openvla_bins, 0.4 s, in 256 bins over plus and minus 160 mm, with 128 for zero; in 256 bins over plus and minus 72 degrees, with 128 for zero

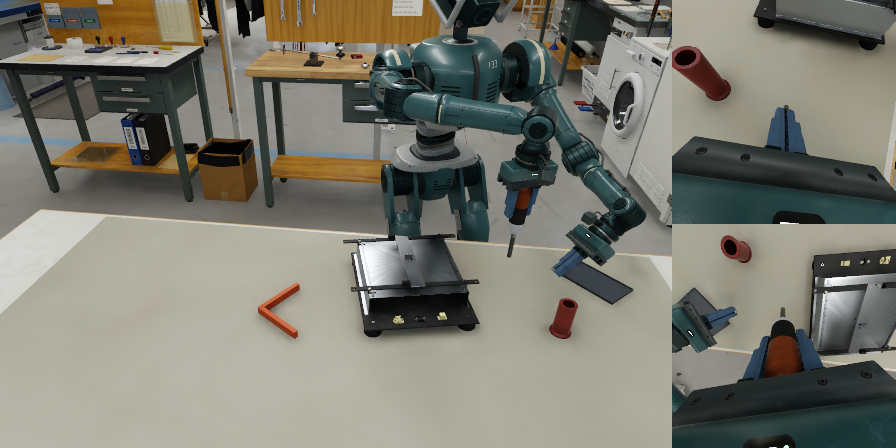R 411 -31 1092, 0 81 58, -97 14 -19, 34. L 561 116 1215, -68 69 24, -12 -44 89, 2. Base. Camera 822, -2 -85 -53

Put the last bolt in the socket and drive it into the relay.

132 131 131 128 128 128 0 60 122 107 128 99 162 0 128 128 128
